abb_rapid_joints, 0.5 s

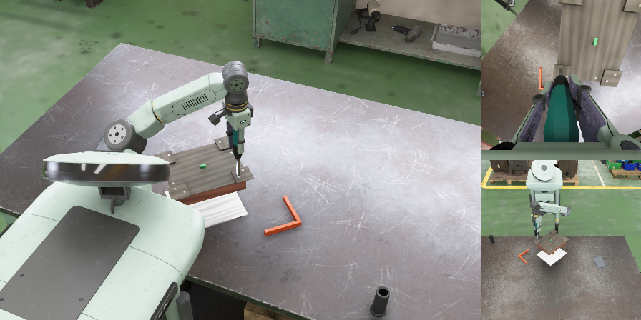R joints -45 110 61 95 65 114 160, 668 -58 333, 1 -1 -100, 65 76 0, 27. Torso joints 616. Base. Camera -470 -560 1448, 67 29 -69, 39 -92 -1
MoveAbsJ [-44.5,110.4,61.3,95.2,65.2,114.1,159.5], vmax, fine, tool0;
g_MoveTo 26.7;
Set_torso [616.0];
Set_base [0.0,0.0,0.0];

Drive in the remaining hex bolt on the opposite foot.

MoveAbsJ [-47.7,115.3,63.9,94.4,61.3,111.1,134.0], vmax, fine, tool0;
g_MoveTo 0.3;
